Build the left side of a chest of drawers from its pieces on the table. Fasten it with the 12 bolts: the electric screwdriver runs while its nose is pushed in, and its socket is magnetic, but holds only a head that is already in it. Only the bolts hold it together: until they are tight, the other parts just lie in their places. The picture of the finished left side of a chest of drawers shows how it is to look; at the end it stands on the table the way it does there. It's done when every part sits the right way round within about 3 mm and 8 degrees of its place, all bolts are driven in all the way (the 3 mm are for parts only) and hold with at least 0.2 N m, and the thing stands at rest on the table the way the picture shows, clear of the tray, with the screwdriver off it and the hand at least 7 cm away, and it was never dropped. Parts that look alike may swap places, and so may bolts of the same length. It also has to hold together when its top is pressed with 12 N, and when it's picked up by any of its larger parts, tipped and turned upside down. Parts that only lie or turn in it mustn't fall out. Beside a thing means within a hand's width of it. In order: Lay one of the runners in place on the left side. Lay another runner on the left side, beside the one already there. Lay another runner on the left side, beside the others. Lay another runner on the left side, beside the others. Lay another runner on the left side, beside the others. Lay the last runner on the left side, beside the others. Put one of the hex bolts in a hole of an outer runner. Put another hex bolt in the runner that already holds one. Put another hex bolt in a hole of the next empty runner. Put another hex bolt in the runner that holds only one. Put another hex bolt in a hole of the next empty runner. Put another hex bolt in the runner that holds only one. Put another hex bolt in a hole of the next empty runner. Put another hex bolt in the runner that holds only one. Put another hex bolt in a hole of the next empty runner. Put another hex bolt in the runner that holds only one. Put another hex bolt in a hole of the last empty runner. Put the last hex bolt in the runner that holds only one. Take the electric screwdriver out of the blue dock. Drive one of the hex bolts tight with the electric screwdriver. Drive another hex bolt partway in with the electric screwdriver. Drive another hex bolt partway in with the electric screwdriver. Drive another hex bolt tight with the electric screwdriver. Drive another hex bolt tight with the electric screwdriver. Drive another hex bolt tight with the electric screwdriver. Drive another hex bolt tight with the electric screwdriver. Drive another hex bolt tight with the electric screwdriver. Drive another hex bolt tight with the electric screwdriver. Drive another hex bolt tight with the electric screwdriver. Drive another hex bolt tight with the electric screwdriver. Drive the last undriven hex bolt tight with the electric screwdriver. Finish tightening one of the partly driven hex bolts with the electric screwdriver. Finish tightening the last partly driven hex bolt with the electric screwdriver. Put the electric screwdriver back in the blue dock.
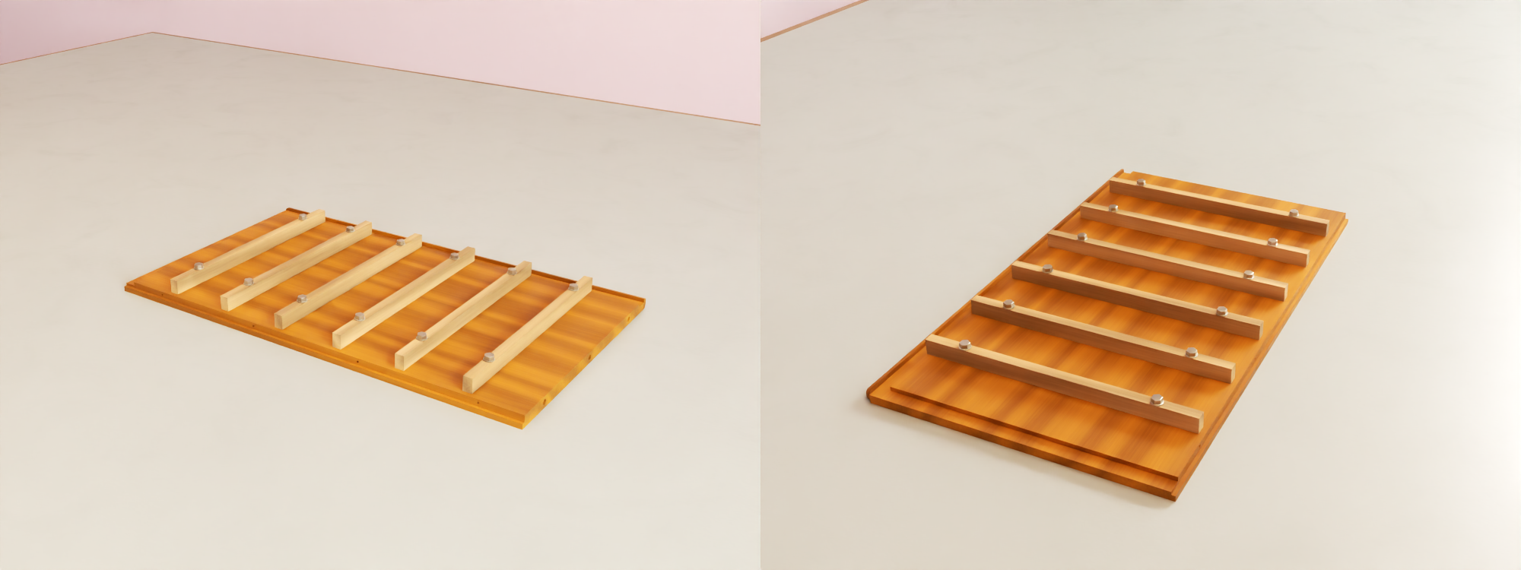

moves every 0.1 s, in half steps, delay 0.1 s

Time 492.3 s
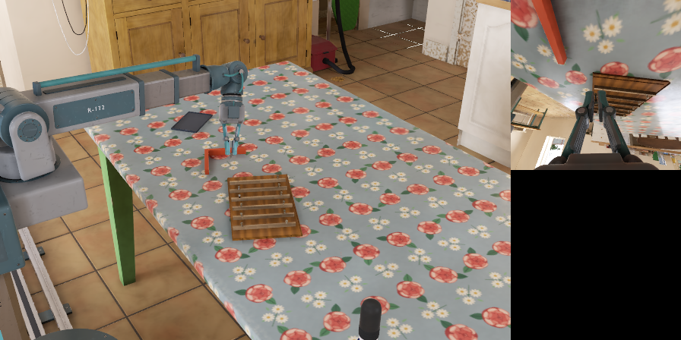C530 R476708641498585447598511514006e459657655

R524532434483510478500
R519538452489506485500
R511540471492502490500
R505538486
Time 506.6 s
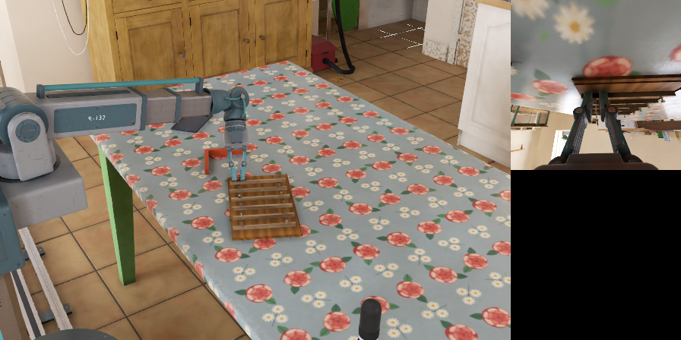C530 R481722629504579438600500508011e459672649

hold
hold
hold
hold
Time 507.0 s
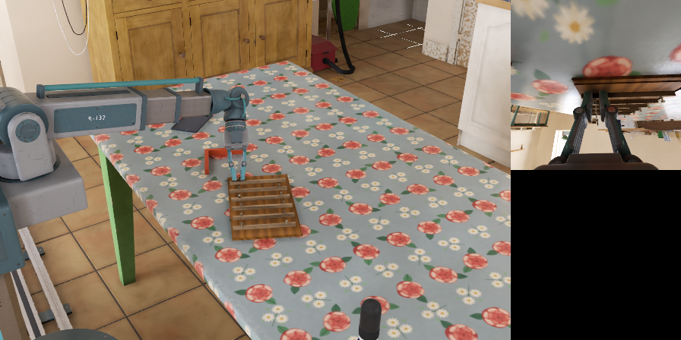C530 R481722629504579438600500508011e459672649

hold
hold
hold
hold
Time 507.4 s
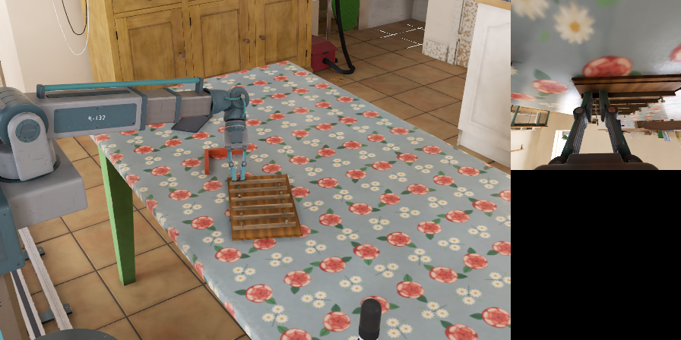C530 R481722629504579438600500508011e459672649

hold
hold
hold
hold
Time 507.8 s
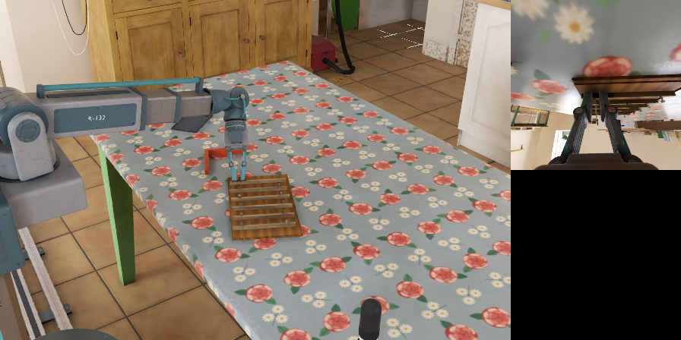C530 R481722629504579438600500508011e459672649

hold
hold
hold
hold
